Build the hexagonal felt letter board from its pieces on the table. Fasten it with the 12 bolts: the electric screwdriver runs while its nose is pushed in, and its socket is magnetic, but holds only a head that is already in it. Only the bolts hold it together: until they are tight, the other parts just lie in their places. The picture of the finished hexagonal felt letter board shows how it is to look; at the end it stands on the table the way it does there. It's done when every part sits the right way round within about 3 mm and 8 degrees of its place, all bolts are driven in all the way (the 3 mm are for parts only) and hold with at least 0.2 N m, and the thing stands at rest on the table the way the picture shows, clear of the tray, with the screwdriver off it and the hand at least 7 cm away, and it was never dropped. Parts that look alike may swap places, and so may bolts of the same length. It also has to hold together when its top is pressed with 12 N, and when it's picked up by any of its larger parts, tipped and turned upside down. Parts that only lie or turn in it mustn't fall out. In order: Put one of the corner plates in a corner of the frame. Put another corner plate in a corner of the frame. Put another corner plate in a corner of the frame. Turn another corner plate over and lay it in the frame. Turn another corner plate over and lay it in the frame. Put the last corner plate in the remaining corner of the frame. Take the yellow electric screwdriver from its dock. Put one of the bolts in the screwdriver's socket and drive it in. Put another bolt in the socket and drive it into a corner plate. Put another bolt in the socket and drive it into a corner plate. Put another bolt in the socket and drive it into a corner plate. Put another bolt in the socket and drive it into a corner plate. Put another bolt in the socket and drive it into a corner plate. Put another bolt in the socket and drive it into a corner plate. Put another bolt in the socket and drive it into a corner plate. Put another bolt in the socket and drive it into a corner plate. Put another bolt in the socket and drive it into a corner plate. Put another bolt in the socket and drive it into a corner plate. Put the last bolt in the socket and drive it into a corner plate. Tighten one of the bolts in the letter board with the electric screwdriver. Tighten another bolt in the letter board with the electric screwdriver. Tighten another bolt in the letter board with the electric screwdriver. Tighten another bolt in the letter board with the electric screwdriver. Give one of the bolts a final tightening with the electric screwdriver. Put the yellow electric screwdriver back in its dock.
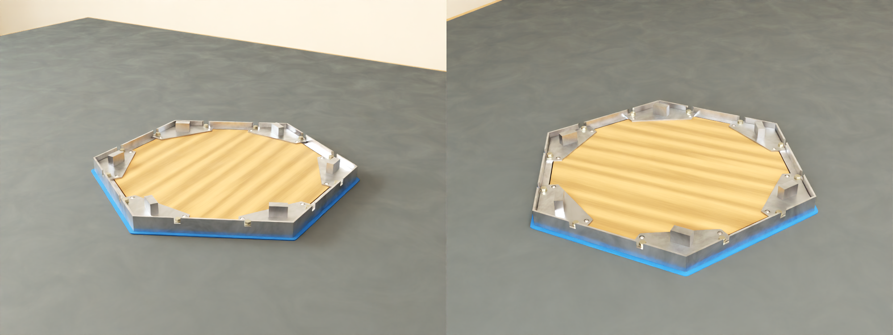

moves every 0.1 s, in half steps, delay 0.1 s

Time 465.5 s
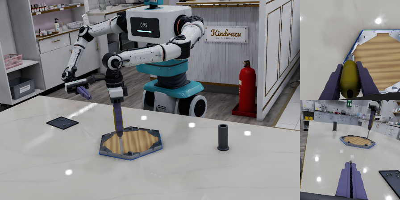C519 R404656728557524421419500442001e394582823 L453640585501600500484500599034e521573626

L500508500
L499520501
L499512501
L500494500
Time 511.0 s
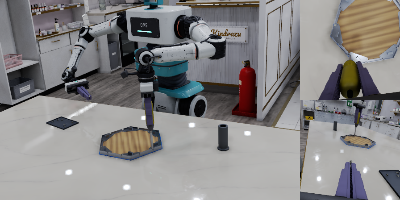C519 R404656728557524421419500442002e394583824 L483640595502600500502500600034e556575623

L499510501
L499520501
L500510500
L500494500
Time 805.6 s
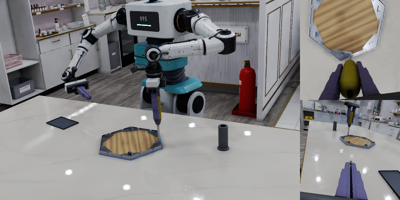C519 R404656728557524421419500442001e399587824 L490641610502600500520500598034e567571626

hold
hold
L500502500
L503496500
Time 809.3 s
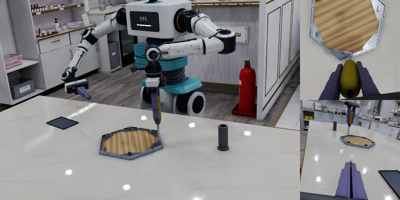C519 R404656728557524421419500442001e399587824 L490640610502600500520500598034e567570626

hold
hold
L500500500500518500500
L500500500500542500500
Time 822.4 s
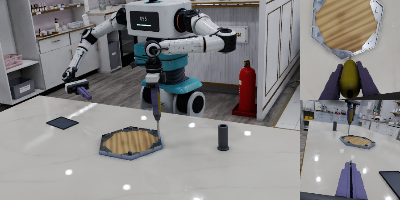C519 R405657727557524421419500442001e399587824 L490635611502600500522500598034e567569626

R520502472 L450468557500522500500
R523504469 L441476570500524500500e441500487
R524506468 L440482575501526499500
R527506465 L441484573501528501500
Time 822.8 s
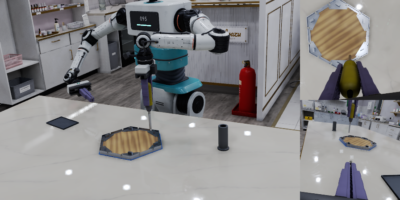C519 R409657721557524421419500442001e399589822 L480629623502600499536500593034e558569624

R528506463 L442486572501528501500
R527506465 L442486572500530500500
R524504465 L444486570500530500500e425496502
R521504471 L442488569501530501500
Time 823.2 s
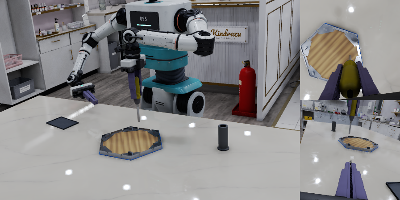C519 R415659713557524421419500442001e399593819 L467626639502600499555500583034e542570623

R519504477 L441488570501530501500
R515502481 L441488573501532501500
R511500485 L440486575500532500500
R508500491 L440486575500530500500e413490526
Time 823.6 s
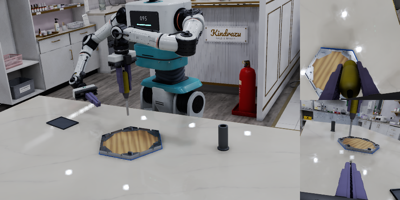C519 R419659707557524421419500442001e400596817 L453623656501600499573500568034e525570625

L440484575501530501500
L440484575501530501500
L440484575501530501500
L441488573499530501500
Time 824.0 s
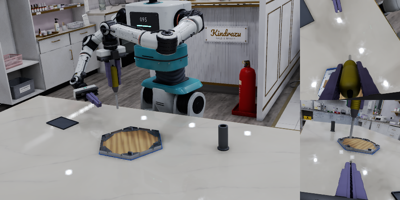C519 R420659706556524421419500442001e399596817 L440620674502600499587499549034e506568633

L442486572499528501500
L442486572501528501500
L439490572501526501500e440482559
L442494566500522503500
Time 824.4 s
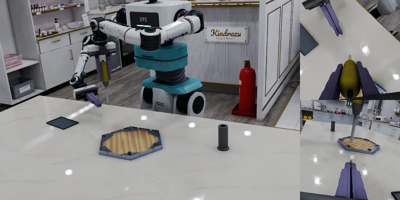C519 R420659706557524421419500442001e399596817 L428618691502600499596499529034e490566645

L450502557500518503500
L464510543500514503500
L478510526500510503500
L488506513
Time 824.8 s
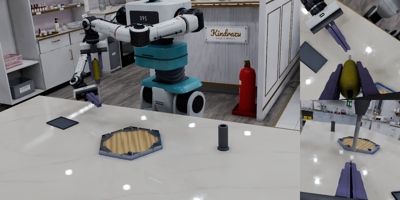C519 R420659706557524421419500442001e400596816 L417619704501600498599499515034e480564657

L495500506500502500500
hold
hold
L501498499
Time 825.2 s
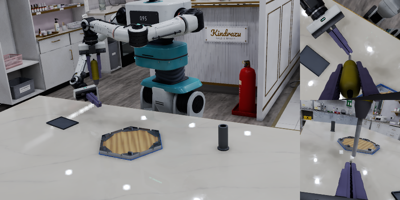C519 R420659706557524421419500442001e400596816 L416620706501600498599500512034e478564659

hold
hold
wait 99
L500500503
L500504506
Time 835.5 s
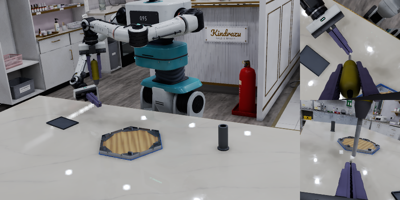C519 R420659706557524421419500442001e400596816 L416620706500600498599500512034e479564659

L502508507
L502508507
L500508506
L500510503
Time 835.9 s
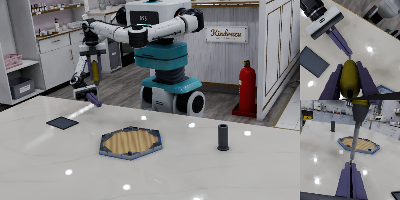C519 R420659706557524421419500442001e400596816 L416622707500600498599500512034e478565659

L501510501
L501510501
L500508500
L500506500
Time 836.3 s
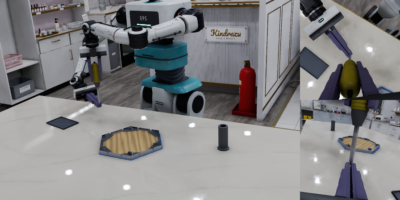C519 R420660706556524421419500442001e400596816 L416624708501600498599500512034e478566660

L500506500
L500506500
L500506500
L500506497
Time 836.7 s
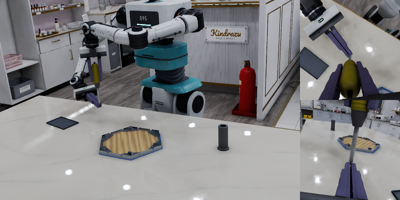C519 R420660706556525421419500442001e400596816 L416624707501600498599500512034e478566660

L500502497
L500496497
L500492500
L500494500
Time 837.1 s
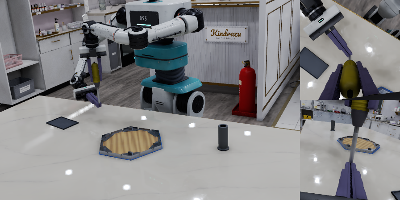C519 R420659706556524421419500442001e399596816 L416624707501600499599499512034e478566659

L500494500
hold
hold
hold
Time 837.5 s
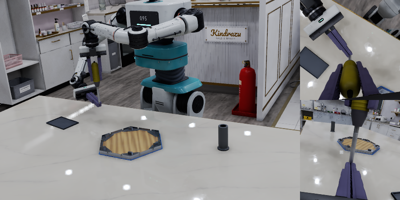C519 R420659706557523421419500442001e399596816 L416623707501600498599500512034e478566659

hold
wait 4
R500502500500500500514
R500502500500500500508
hold
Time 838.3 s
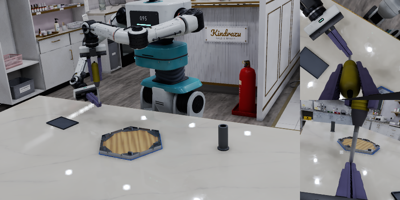C519 R420659706557523421419500442001e400596816 L416623707501600499599500512034e478566659

hold
hold
hold
hold
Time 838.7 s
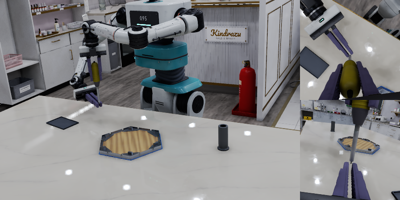C519 R420660706557523421419500442008e400596816 L416623707500600498599500512034e478566659

hold
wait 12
R496500507 L500490500
R489500515 L503482497500498500500
R476500532 L516476485500496500500
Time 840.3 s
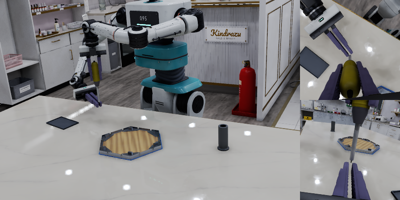C519 R419659707557523421419500442008e400596816 L416622707500600498599500512034e478566659

R465500550 L535476467500494500500e527488459
R455492561 L554486450500492500500
R449482570 L567502439500490500500
R452478567 L572512433501488499500
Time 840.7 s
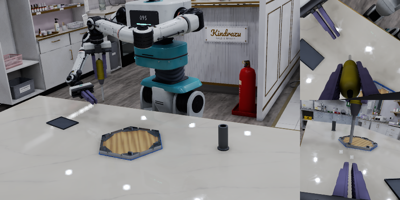C519 R411658718556524421419500442008e400592820 L425618699500600498599501517034e484564651

R461478557 L572514430500488497500
R473482541 L572512430500486497500
R484488526 L575512433500486497500e581508444
R492494512 L572512433501488499500
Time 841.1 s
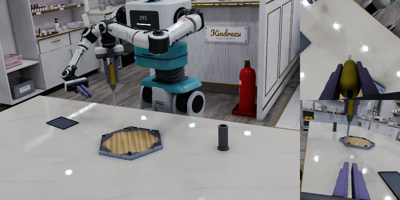C519 R403654729556524421419500442008e400585825 L440621683500600499596500527034e500568637

R497498503 L569514433501488499500
L569514433499486499500
L571514435499486499500
L572512433500488497500
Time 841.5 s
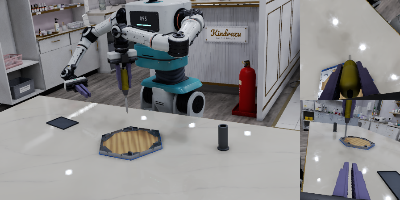C519 R403654730557523421419500442008e400585826 L456625668500600499593501536034e519571627

L573512432500488497500e600494483
L572514430500488500500
L573516432500490500500
L564524442499490499500
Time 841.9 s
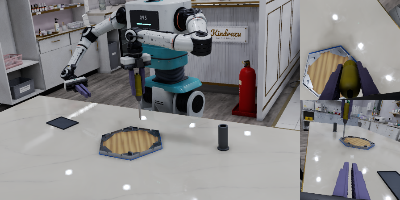C519 R403654730557523421419500442008e400585826 L471628652500600499590500545034e542570623

L549532455499492499500
L527534473500494497500
L512526487
L503514494
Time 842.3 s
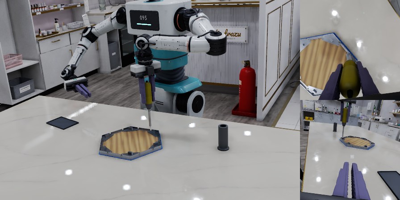C519 R403654730557523421419500442008e400585826 L480635644501600499587499549034e557571624

hold
L500498500
hold
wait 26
L496498504
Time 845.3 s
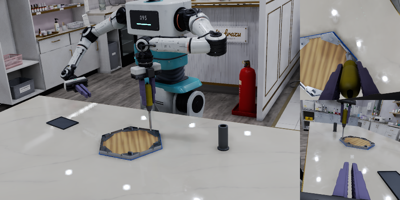C519 R403654730557523421419500442008e400585826 L481637643502600499587499549034e557572624

L493500507
L494502503
L497504500
hold
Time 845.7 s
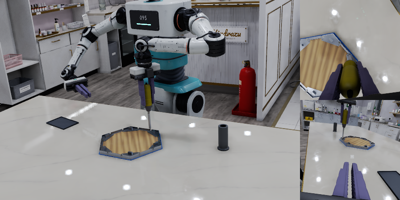C519 R403654730557523421419500442008e400585826 L480637644502600499587499549034e556572624

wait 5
L501500501
L500504500
L500504500
L499504501
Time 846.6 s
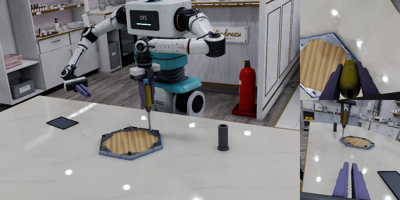C519 R403654730557523421419500442008e400585826 L480638644502600499587499549034e556573624

L499504501
L500504500
hold
hold
hold
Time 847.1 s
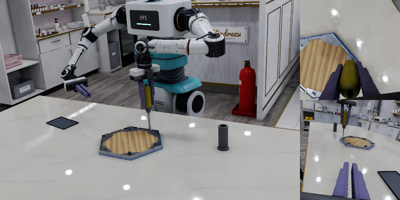C519 R403654730557523421419500442008e400585826 L479639644502600499587499549034e556573624

hold
L501500501
L501498501
L500496500
hold
L500498500
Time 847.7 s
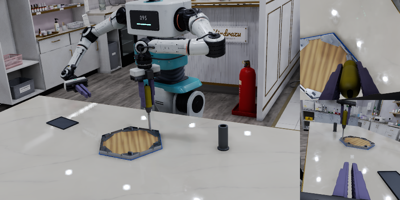C519 R403654730557523421419500442008e400585826 L480638644502600499587499549034e556573624

hold
L500502503
L499502501
hold
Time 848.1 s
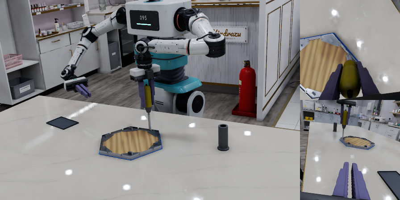C519 R403654730557523421419500442008e400585826 L480639644502600499587499549034e556573624

hold
L500498500
hold
L500498500500500503500
hold
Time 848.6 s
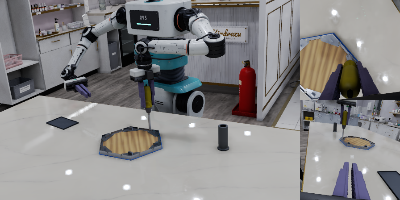C519 R403654730557523421419500442008e400585826 L479639644502600499587499549034e556573624

hold
hold
L499504499
L499506499
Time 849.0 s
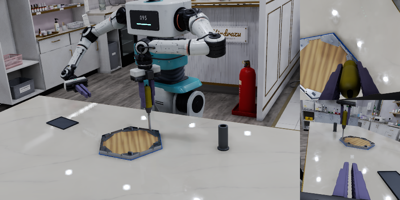C519 R403654730557523421419500442008e400585826 L480639644501600499587500549034e556573624

L500506500
hold
hold
hold
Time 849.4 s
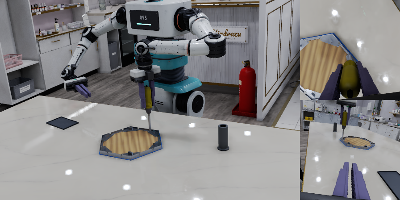C519 R403654730557523421419500442008e400585826 L480640644501600499587499549034e556573624

hold
L499504499
L499506499
hold
hold
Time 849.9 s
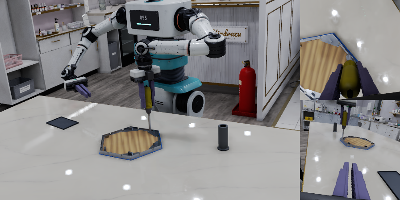C519 R403654730557523421419500442008e400585826 L480640644501600499587499549034e556573624

hold
hold
hold
hold
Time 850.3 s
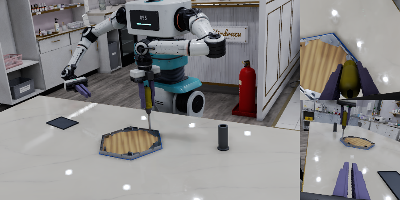C519 R403654730557523421419500442008e400585826 L480640644501600499587499549034e556573624

L500504500499498501500
L500506500499496501500
L500506500499494501500
L500506500501490501500
